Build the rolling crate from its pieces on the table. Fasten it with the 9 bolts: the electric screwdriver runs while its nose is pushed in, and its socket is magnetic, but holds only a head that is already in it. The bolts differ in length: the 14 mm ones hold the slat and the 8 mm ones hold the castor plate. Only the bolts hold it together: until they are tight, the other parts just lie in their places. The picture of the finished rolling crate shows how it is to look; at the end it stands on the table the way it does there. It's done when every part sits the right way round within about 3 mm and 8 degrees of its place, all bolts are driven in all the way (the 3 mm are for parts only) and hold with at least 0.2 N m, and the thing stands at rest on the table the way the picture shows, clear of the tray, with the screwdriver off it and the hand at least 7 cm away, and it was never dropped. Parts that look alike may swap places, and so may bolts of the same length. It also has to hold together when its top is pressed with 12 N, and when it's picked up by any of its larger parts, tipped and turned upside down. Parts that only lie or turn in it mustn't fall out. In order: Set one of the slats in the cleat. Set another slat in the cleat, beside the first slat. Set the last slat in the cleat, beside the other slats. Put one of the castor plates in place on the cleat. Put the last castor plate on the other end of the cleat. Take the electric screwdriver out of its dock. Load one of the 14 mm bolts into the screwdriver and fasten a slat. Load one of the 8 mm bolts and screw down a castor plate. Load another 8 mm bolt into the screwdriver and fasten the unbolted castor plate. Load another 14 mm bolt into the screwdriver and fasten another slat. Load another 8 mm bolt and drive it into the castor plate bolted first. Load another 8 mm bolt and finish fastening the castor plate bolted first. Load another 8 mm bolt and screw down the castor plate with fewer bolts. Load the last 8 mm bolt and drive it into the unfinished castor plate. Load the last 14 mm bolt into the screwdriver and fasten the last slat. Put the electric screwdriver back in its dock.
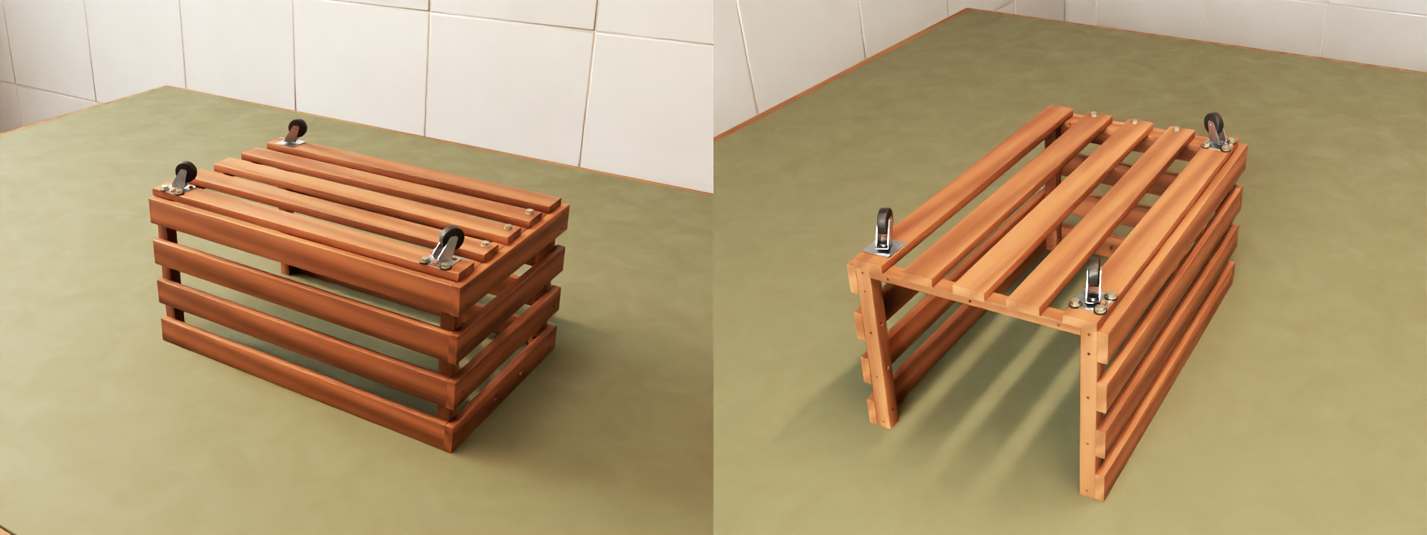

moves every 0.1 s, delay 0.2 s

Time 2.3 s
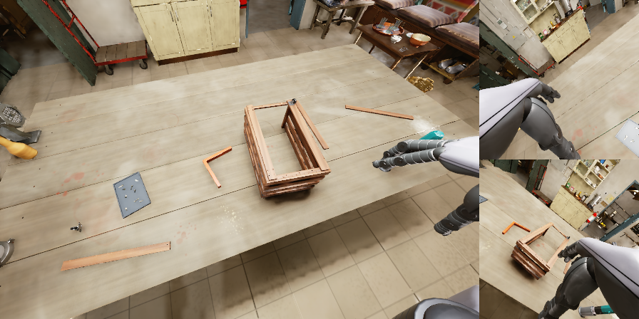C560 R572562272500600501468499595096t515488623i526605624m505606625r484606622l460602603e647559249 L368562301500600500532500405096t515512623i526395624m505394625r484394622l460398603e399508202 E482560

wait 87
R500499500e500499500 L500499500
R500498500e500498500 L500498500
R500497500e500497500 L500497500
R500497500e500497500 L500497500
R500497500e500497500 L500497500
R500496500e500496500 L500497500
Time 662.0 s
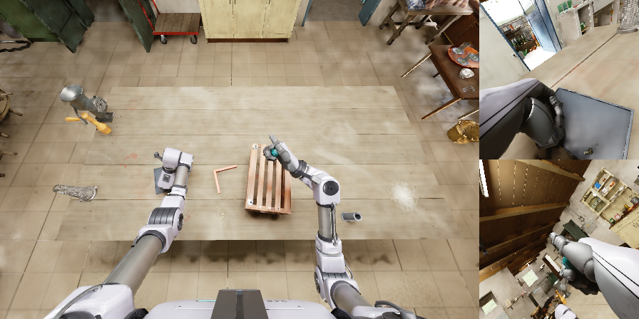C569 R515620298401496486488468594000t569594580i521532568m505529561r490528558l473539571e574651203 L401717298480598507532500595000t516460608i521448609m505457574r489460566l473462559e441641247 E500569

Lm500500497r500500497l500500498
Ll500499498
L500501500m500500498r500499498
hold
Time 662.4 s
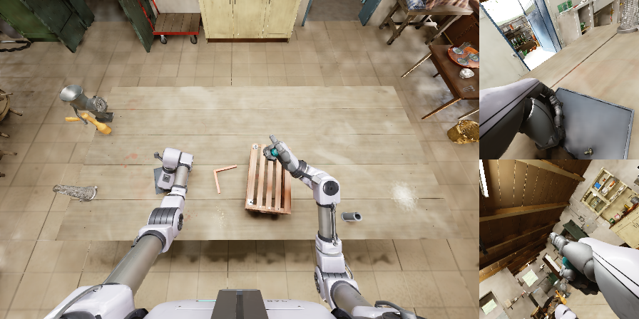C569 R515620298401496486488468594000t569594580i521532568m505529561r490528558l473539571e574651203 L401717297480598507532500595000t516460608i521448609m505456570r489460562l473462557e440641247 E500569

hold
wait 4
Li500503499
L501499499m500500499l500500499
L501497499t501498499r500500499
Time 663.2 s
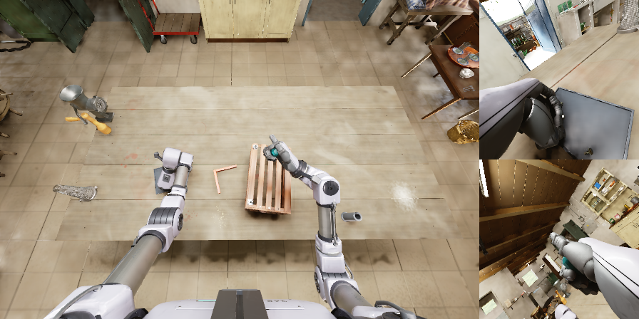C569 R515620298401496486488468594000t569594580i521532568m505529561r490528558l473539571e574651203 L401717298480598507532500595000t515460608i521448609m505456569r488459561l473461556e441641247 E500569

L500495500
L499492501
L500490500
L500490500
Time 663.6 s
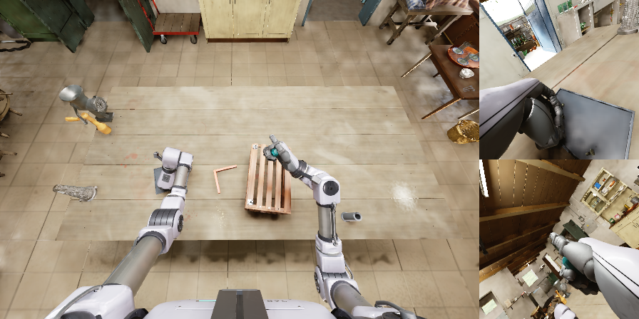C569 R515620298401496486488468594000t569594580i521532568m505529561r490528558l473539571e574651203 L401716297480598507532500595000t515460608i521449610m505456568r488459560l473461555e441642246 E500569

L500489500
L500491501
hold
hold
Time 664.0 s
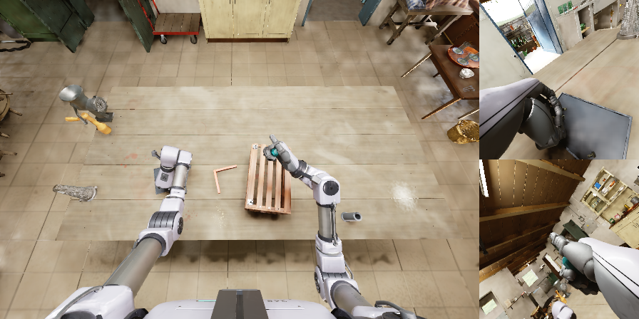C569 R515620298401496486488468594000t569594580i521532568m505529561r490528558l473539571e574651203 L401711297480598507532500595000t515460608i521449610m505457568r488459560l473461555e440643244 E500569

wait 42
L501499501500501500500
R499499500500498500500 L504496501501504498500
R497499500500495501500 L509493501503508496500
R494499501501491501500 L514490501505513493500
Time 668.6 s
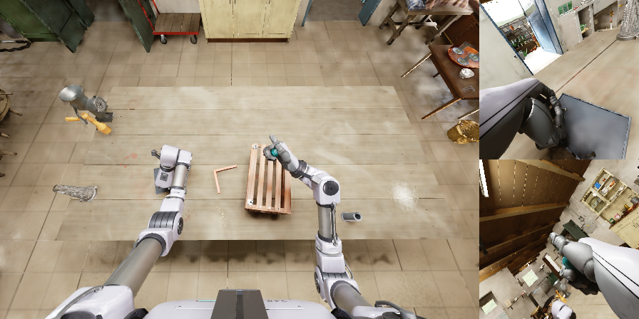C569 R515620298401495486488468594000t569594580i521532568m505529561r490528558l473539571e574651203 L401710298480598507532500595000t515460608i521449610m505457568r488459560l473461555e440643244 E500569

R493499501501489502500 L520487503507518491500
R492498502500487502500 L524484505509522489500
R491499502500485502500 L526483505509523488500
R490498502501485503500 L526484505509524487500
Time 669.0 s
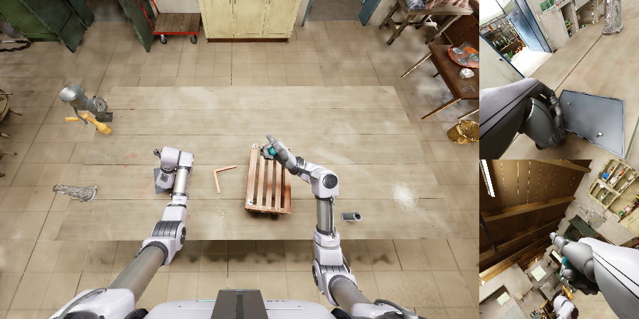C569 R513619298404493474478467592000t569594580i521532568m505529561r490528558l473539571e573651209 L407706299492598516549490587000t515460608i521449610m505457568r488459560l473461555e443647235 E500569

R490498502501486503500 L525486506509524487500
R489499501501485502500 L527486505510525487500
R489500501501485502500 L528486505510525487500
R490500501501485502500 L528487505510524487500
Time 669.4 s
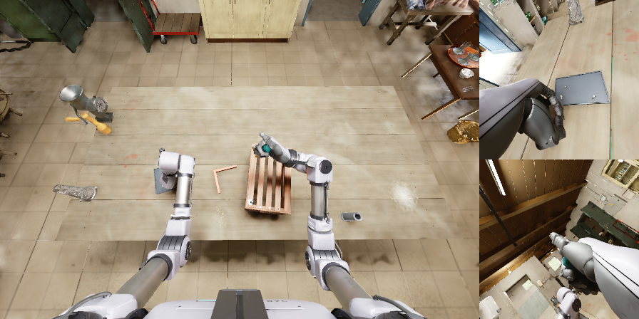C569 R509619298412488454461466585000t569594580i521532568m505529561r490528558l473539571e568651219 L420699301518594527571468563000t515460608i521449610m505457568r488459560l473461555e447650224 E500569

R490501501501485502500 L526488506510524488500
R490501501501485503500 L524488507510524487500
R489501501501485503500 L525488507509525487500
R489501501501486502500 L525489507509524487500
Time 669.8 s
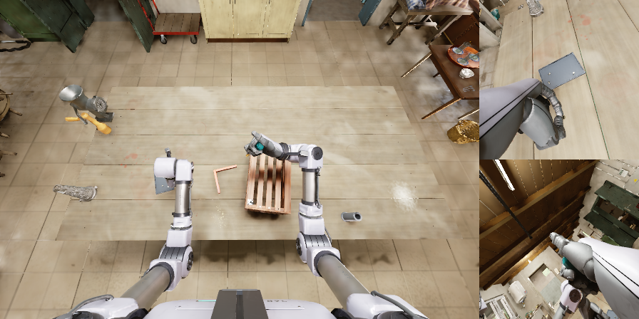C569 R505619297425485436444464574000t569594580i521532568m505529561r490528558l473539571e561649230 L433693304545584529580448528000t515460608i521449609m505457568r488459560l473461555e449652217 E500569

R490501501501487502500 L528490507510525486500
R491501500501489502500 L527490508510524486500
R493501500501491502500 L526490508509524487500
R496500501501495501500 L527491509509525487500
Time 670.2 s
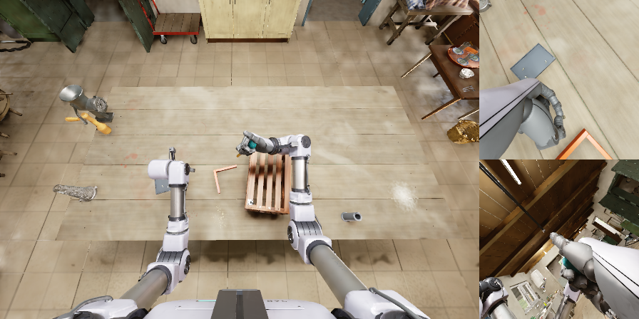C569 R501620297441481422432460561000t569594580i521532568m505529561r490528558l473539571e554645239 L445688306569570519572431491000t516460608i521449609m505457568r488459560l473461555e446652215 E500569

L528492509509525487500
L528493509509524487500
R500499500501500500500 L529494509510524486500
L528494510509523487500
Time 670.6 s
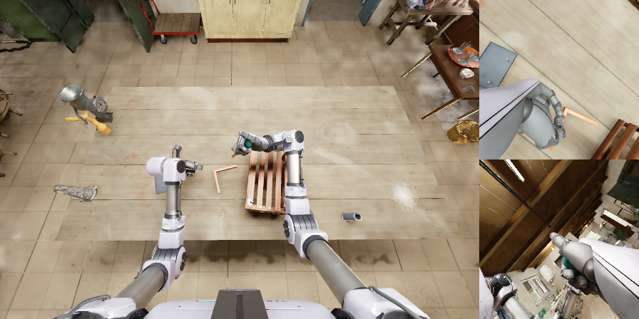C569 R499620296448480417427459555000t569594580i521532568m505529561r490528558l473539571e551643243 L458683309584554499549423458000t516460608i521449609m505457568r488459560l473461555e443651218 E500569

R501499500 L529494510509524487500
L529494510509524487500
L529495509509524487500
L529495510509524487500
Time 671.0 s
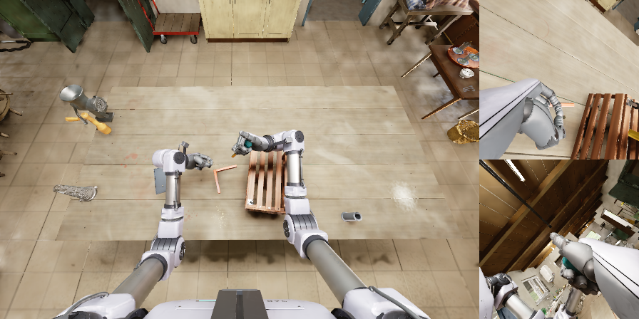C569 R500620296448480417427458555000t569594580i521532568m505529561r490528558l473539571e551643243 L470680312588540474514425435000t516460608i521449609m505457568r488459560l473461555e442650226 E500569

L530494510509524488500
L528493508509522489500
L525492505508518490500
L520490503506514493500
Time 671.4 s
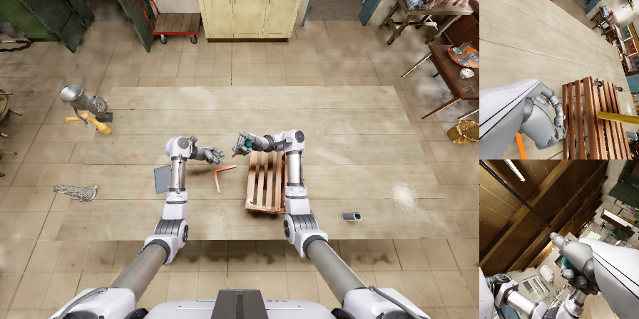C569 R500620296448480417427459555000t569594580i521532568m505529561r490528558l473539571e551643243 L483677315580529447475435428000t516460608i521449609m505457568r488459560l473461555e445645241 E500569

L516488501503509496500
L510488500501504498500
L504489499
L501492499
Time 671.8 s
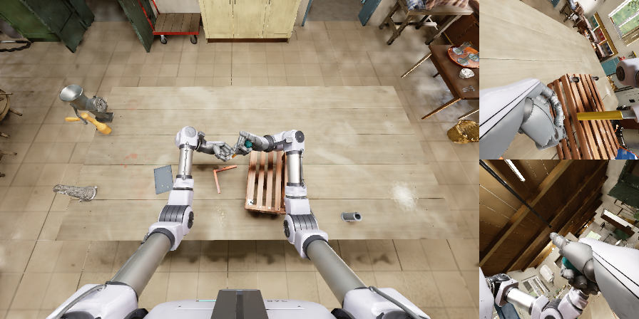C569 R500620297448480417427459555000t569594580i521532568m505529561r490528558l473539571e551643243 L492673316570525433453446430000t516460608i521449609m505457568r488459560l473461555e450640250 E500569

L501496500
L501498500
hold
hold
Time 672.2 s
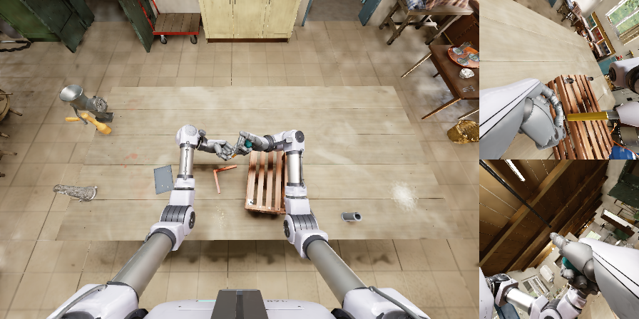C569 R500620296448480417427459555000t569594580i521532568m505529561r490528558l473539571e551643243 L493670315570525433452446431000t516460608i521449609m505457568r488459560l473461555e451640249 E500569

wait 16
L499499500
L499498499
R500499500 L499498499
L500498500
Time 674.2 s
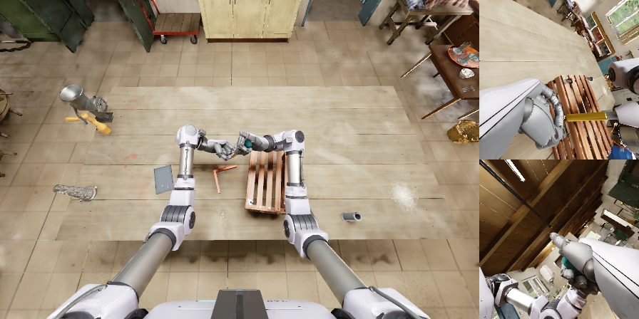C569 R500620296448480417427459555000t569594580i521532568m505529561r490528558l473539571e551643243 L493669315570525433452446431000t516460608i521449609m505457568r488459560l473461555e451640249 E500569

L500498500i500502499
L500497500
hold
L501499501
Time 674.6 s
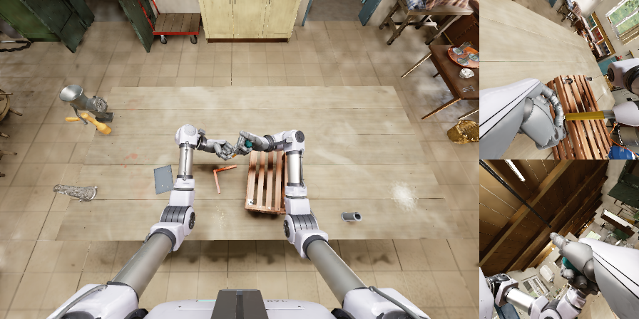C569 R500620296448480417427459555000t569594580i521532568m505529561r490528558l473539571e551643243 L492668315570525433452446431000t516460608i521449609m505457568r488459560l473461555e451640249 E500569

L501499501
hold
R499499501500502501500 L500498500501497499500
R498499502498507501500 L500498499503493499500
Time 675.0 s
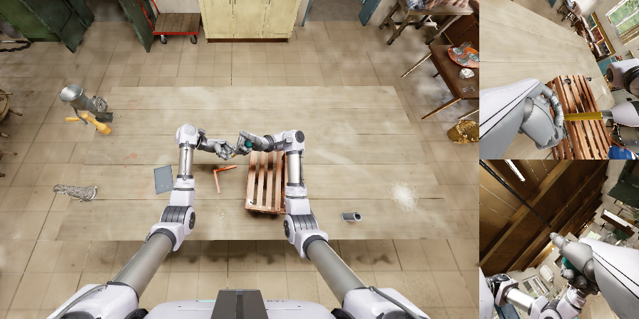C569 R500620296448480417427459555000t569594580i521532568m505529561r490528558l473539571e551643243 L493668315570525433452446431000t516460608i521449609m505457568r488459560l473461555e451640249 E500569

R497500502497510501500 L499499498503491499500
R497499502497510502500 L500500498503490498500
R497498503497510502500 L500499500504490498500
R497499503496511502500 L500499500504489498500
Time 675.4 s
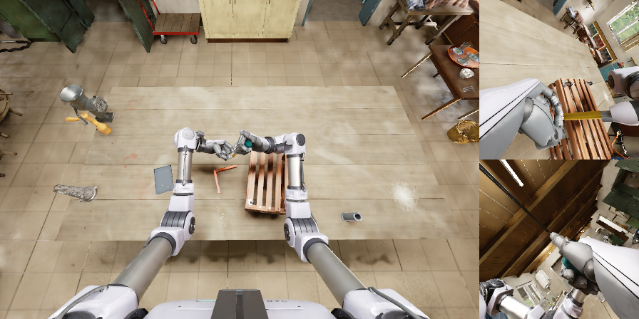C569 R499619297441478422433459562000t569594580i521532568m505529561r490528558l473539571e552645239 L493668315575526440458449425000t515460608i521449610m505457568r488459560l473461555e450643244 E500569

R498499503496510502500 L500500498503489498500
R497499503497510502500 L500499498503490498500
R497499503497510502500 L500499499503490498500
R497499502496510502500 L500500499503490498500t502498499
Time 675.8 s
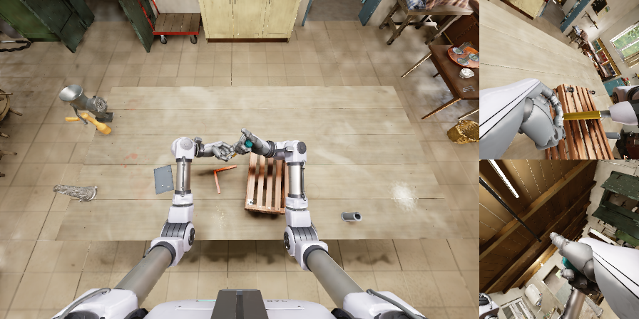C569 R497619299431472433445461573000t569594580i521532568m505529561r490528558l473539571e552648233 L493667315584527454469454417000t515460608i521449610m505457568r488459560l473461555e450647235 E500569

R498499502496511502500 L500500499504489498500
R498498503497511502500 L500499499504489499500
R498498503497510502500 L500500499503489499500
R498498503497510502500 L500500499503490498500
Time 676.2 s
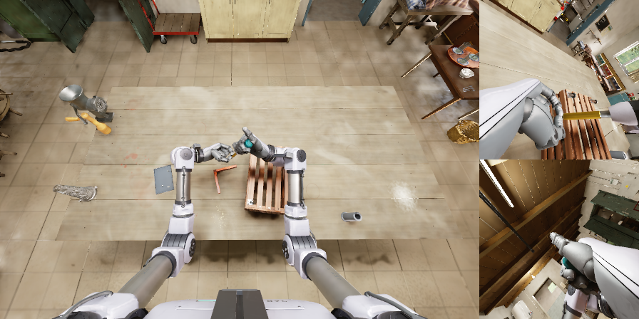C569 R496618301422468446458464583000t569594580i521532568m505529561r490528558l473539571e550650226 L493667316591527468481459411000t515460608i521449610m505457568r488459560l473461555e451649227 E500569

R498499502497508501500 L500500499503493498500
Li500503498
L501499501500499500500
hold
